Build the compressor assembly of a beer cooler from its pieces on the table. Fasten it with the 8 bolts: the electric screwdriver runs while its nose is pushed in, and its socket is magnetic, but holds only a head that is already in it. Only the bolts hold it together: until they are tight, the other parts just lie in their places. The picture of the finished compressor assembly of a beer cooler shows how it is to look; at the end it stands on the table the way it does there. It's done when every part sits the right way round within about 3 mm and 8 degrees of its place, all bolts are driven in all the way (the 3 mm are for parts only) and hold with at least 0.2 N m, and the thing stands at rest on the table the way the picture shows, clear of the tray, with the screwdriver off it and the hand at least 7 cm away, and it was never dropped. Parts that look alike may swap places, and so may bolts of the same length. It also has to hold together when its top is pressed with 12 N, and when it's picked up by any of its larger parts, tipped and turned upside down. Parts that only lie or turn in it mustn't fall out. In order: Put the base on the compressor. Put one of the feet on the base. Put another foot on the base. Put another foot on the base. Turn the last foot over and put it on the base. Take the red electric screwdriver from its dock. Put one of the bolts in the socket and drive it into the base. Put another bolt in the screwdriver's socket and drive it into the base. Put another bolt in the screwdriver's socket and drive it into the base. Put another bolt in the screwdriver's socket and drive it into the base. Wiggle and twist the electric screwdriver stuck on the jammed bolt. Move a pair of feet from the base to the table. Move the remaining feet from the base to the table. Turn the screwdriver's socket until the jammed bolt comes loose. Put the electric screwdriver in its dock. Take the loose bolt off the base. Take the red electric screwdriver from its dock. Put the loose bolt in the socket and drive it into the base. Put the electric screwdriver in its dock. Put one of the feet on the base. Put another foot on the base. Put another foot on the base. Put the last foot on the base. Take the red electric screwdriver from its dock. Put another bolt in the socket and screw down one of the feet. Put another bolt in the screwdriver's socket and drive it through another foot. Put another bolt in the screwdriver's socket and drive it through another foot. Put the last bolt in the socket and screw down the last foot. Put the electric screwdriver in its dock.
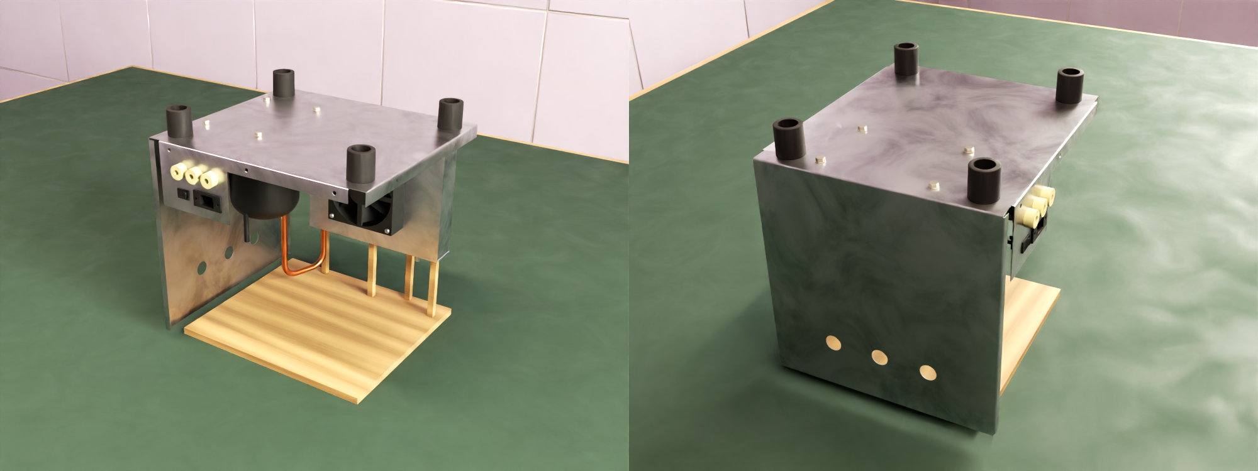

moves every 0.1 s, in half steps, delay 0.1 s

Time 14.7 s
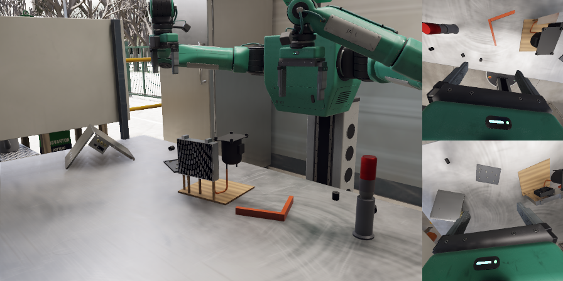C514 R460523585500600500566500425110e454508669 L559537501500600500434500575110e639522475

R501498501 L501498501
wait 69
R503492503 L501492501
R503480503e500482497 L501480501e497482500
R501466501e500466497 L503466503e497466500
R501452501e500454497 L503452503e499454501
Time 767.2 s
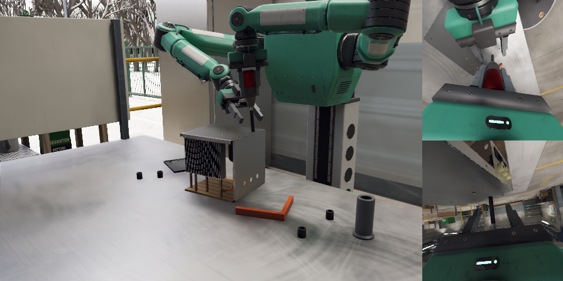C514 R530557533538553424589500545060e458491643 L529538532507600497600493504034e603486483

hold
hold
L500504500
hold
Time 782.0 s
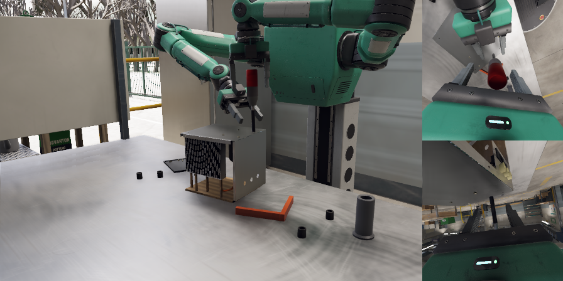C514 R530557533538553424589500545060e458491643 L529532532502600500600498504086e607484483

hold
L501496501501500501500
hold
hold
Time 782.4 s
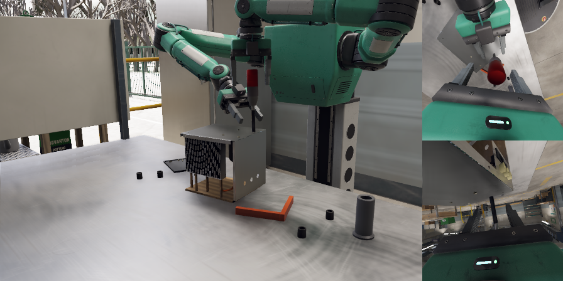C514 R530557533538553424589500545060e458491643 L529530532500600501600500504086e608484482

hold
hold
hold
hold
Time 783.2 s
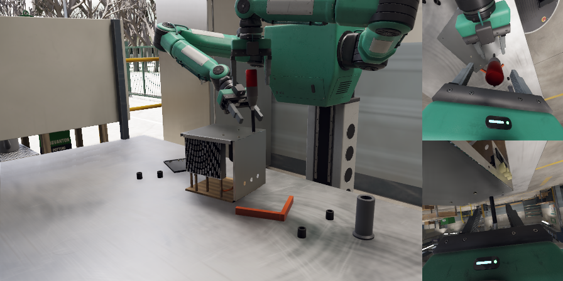C514 R530557533538553424589500545060e458491643 L529530532500600501600500504086e608484482

hold
hold
hold
hold
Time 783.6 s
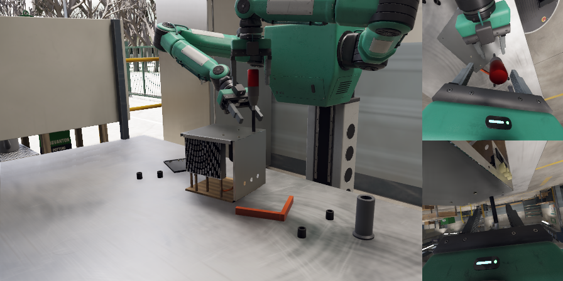C514 R530557533538553424589500545060e458491643 L529530532500600501600500504086e608484482

hold
hold
hold
hold
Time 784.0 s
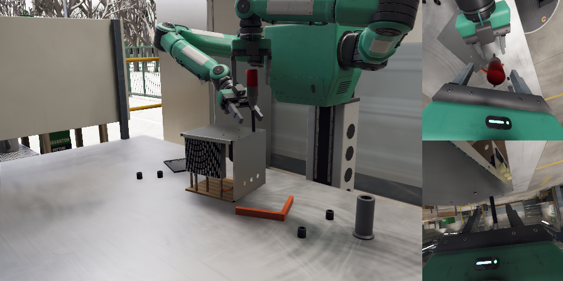C514 R530557533538553424589500545060e458491643 L529530532500600501600500504086e608484482

hold
hold
hold
hold
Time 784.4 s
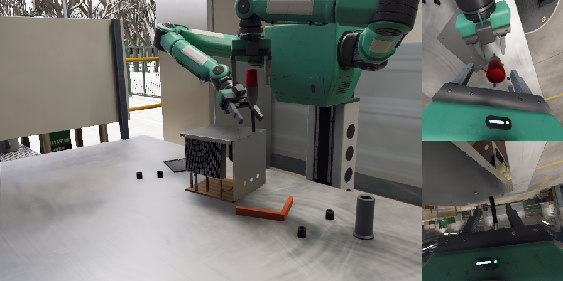C514 R530557533538553424589500545060e458491643 L529530532500600501600500504086e608484482

hold
hold
hold
hold
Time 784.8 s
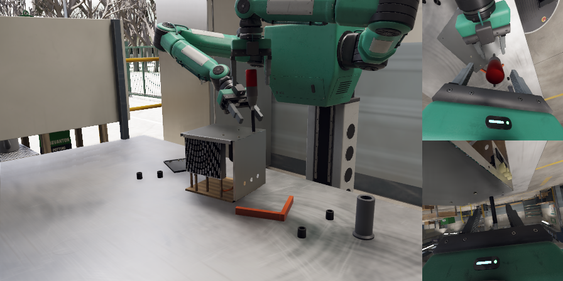C514 R530557533538553424589500545060e458491643 L529530532500600501600500504086e608484482

hold
hold
hold
hold
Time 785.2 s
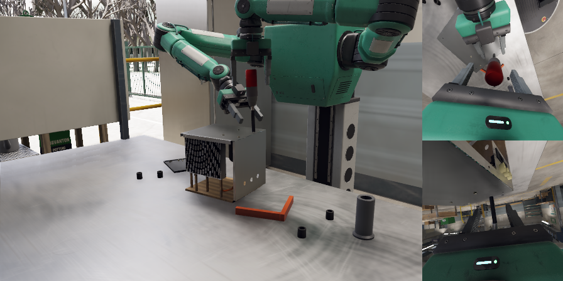C514 R530557533538553424589500545060e458491643 L529530532500600501600500504086e608484482

hold
hold
hold
hold
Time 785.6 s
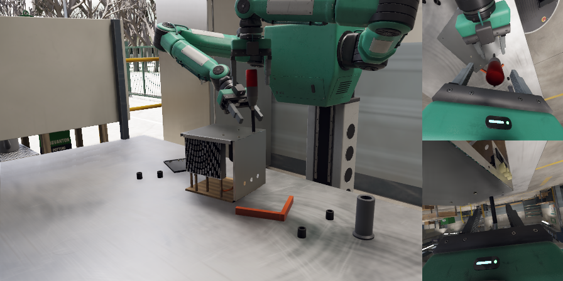C514 R530557533538553424589500545060e458491643 L529530532500600501600500504086e608484482

hold
hold
hold
hold
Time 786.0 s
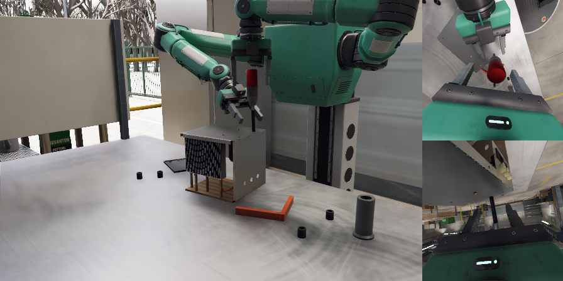C514 R530557533538553424589500545060e458491643 L529530532500600501600500504086e608484482

hold
hold
hold
hold
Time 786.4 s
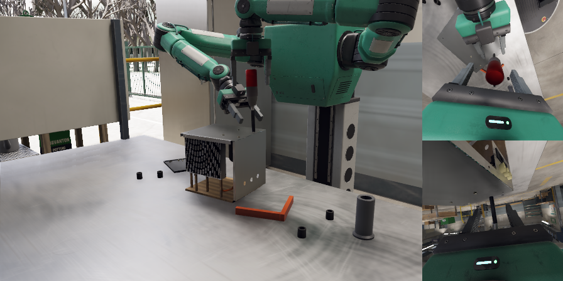C514 R530557533538553424589500545060e458491643 L529530532500600501600500504086e608484482

hold
hold
hold
hold
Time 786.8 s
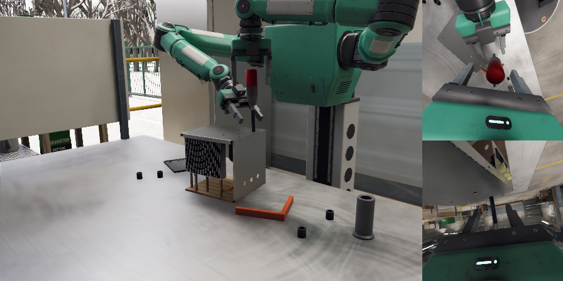C514 R530557533538553424589500545060e458491643 L529530532500600501600500504086e608484482

hold
hold
hold
hold
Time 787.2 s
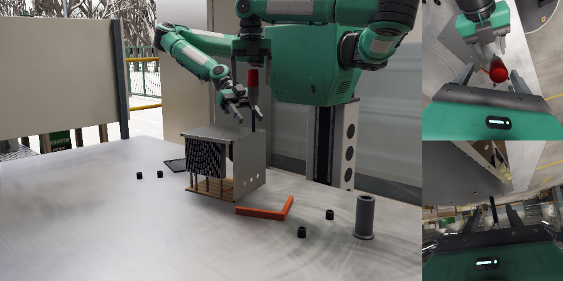C514 R530557533538553424589500545060e458491643 L529530532500600501600500504086e608484482

hold
hold
hold
hold
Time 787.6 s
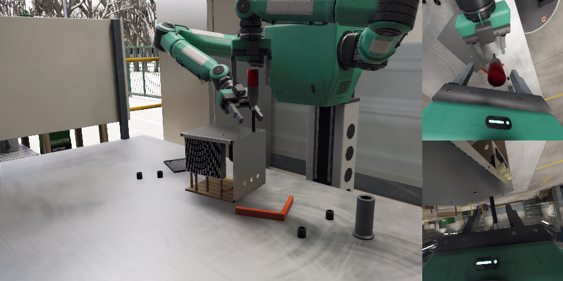C514 R530557533538553424589500545060e458491643 L529530532500600501600500504086e608484482

hold
hold
hold
hold
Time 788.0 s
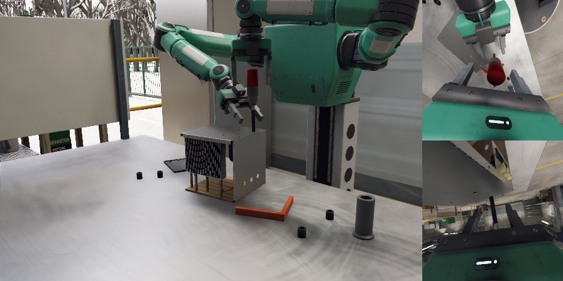C514 R530557533538553424589500545060e458491643 L529530532500600501600500504086e608484482

hold
hold
hold
hold
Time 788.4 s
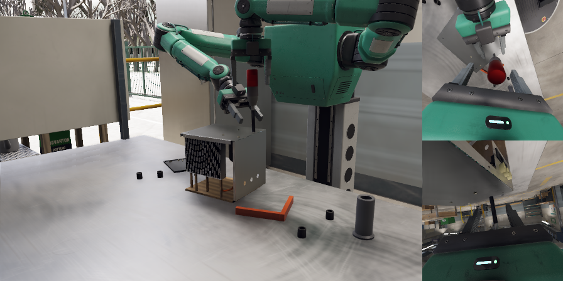C514 R530557533538553424589500545060e458491643 L529530532500600501600500504086e608484482

hold
hold
hold
hold
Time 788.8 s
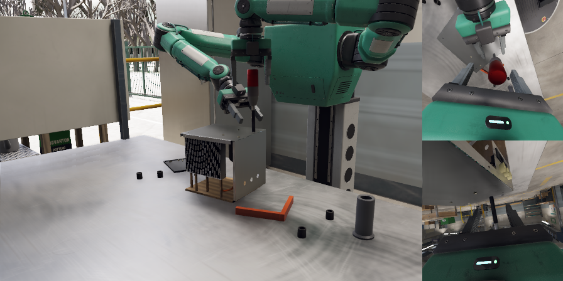C514 R530557533538553424589500545060e458491643 L529530532500600501600500504086e608484482

hold
hold
hold
L503498503500498500500
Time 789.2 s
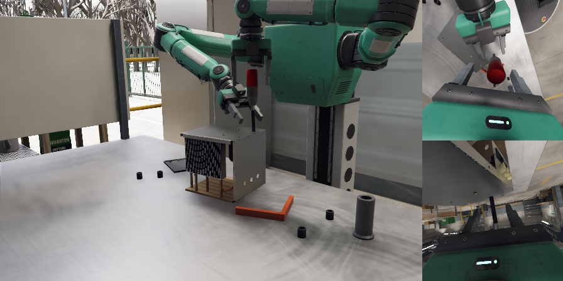C514 R530557533538553424589500545060e458491643 L529530532500600501600500504086e608484482

L503496503500492500500
L501492501500482500500
L501490501500474500500e501486504
L501488501500470500500
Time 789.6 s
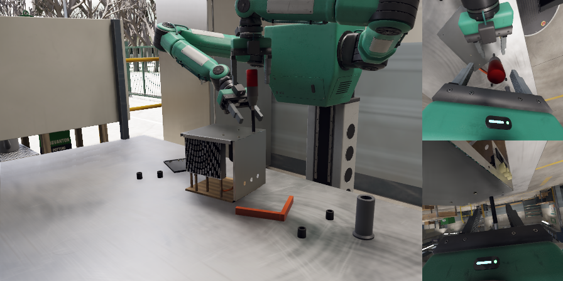C514 R530557533538553424589500545060e458491643 L530529532500600501599500516086e608482483

L500486503500470500500
L501488501500472500500
L503492503500478500500
L503496503500486500500
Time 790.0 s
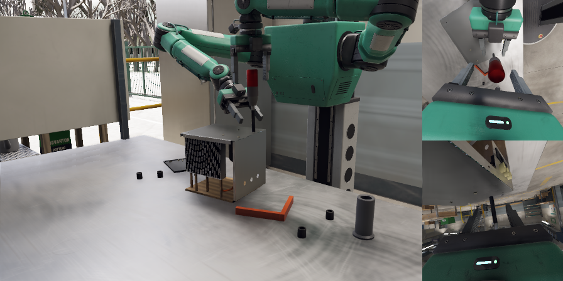C514 R530557533538553424589500545060e458491643 L530527532500600501594500535086e609480483

hold
hold
hold
hold
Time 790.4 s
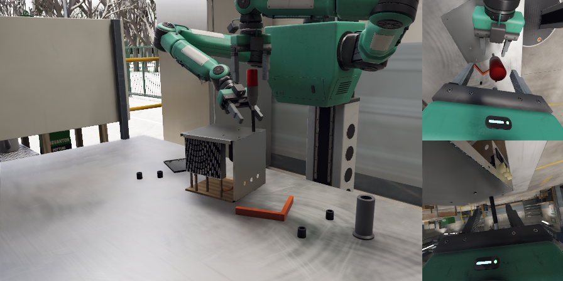C514 R530557533538553424589500545060e458491643 L530527532500600501593500538086e609480483

hold
R503498500499502501500e499512499
R504498496499514501500
R505496490500526500500 L501498501
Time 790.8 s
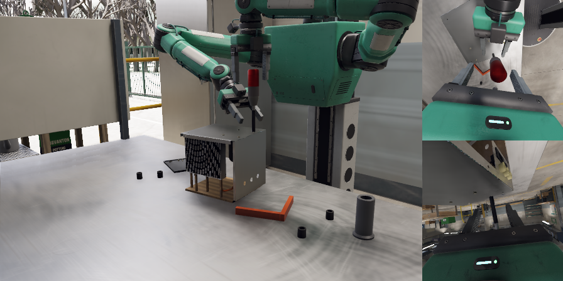C514 R530557532535553422591501541060e457495643 L530527532500600501593500538086e609480483

R506496486499532499500
R507496483496532498464
R506496486496534498500
R506494489497532500500
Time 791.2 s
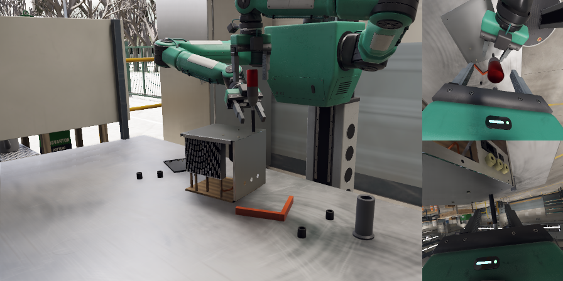C514 R531556529516551416598500518034e458509639 L530527532500600501593500538086e609480483

R505494493497520500500
hold
hold
hold
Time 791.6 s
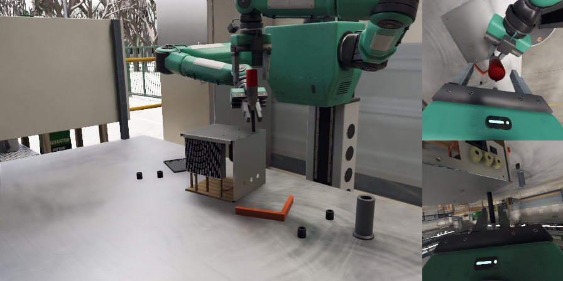C514 R532556528508550414600500509024e459513636 L530527532500600501593500538086e609480483

hold
R501498501500500500476
hold
hold
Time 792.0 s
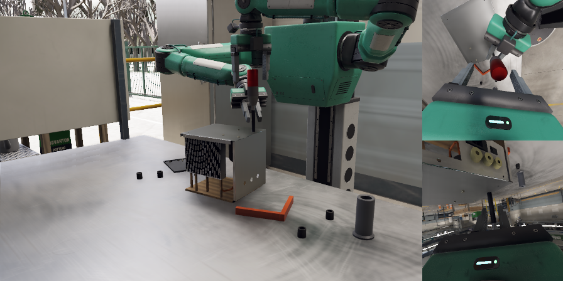C514 R532556528508550414600500509010e459513636 L530527532500600501593500538086e609480483

R503498503
hold
hold
R503498503500496500500
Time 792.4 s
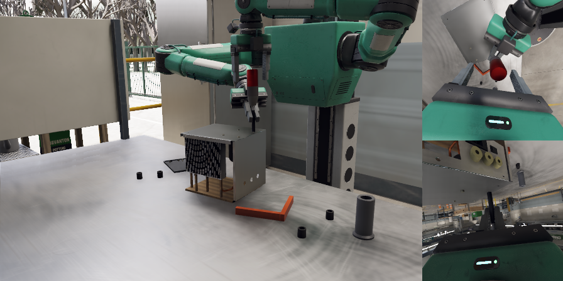C514 R532556527508550414600500509010e459513636 L530527532500600501593500538086e609480483

R504500504500484500500
R504500504500470500500
R504500504501464499500
R504500504503464500500
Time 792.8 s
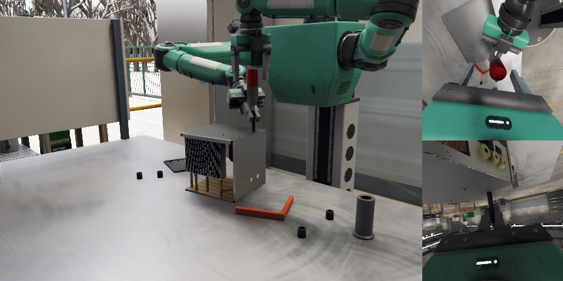C514 R532556527524549416596500527010e458507639 L530527532500600501593500538086e609480483

R505500506501462501500
R504500507501462501500
R504500507503464500500
R504500507503464500500
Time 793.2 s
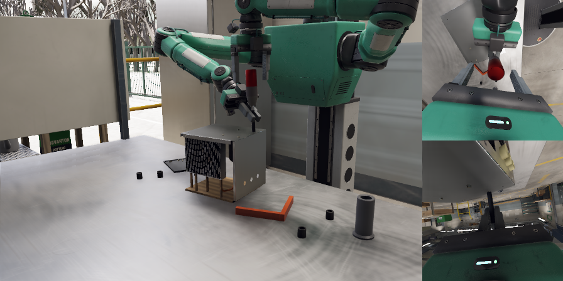C514 R533556528546549426585500553010e460489638 L530527532500600501593500538086e609480483

R504500507501464501500
R501500507501464501500
R501500507501464501500
R501498507501462501500
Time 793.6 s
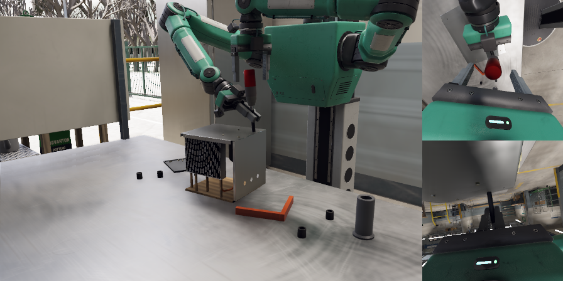C514 R534556529565549442567500574010e470471628 L530527532500600501593500538086e609480483

R501498507501462501500
R501498507501464501500
R500498508500464503500
R500500508500464503500
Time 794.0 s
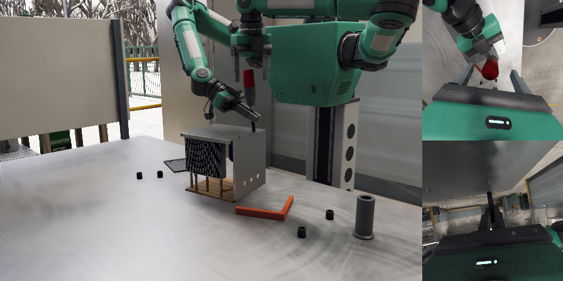C514 R534556529578549462543500590010e477466619 L530527532500600501593500538086e609480483

R500500508500464503500
R501500507501466501500
R500500506501480501500
hold
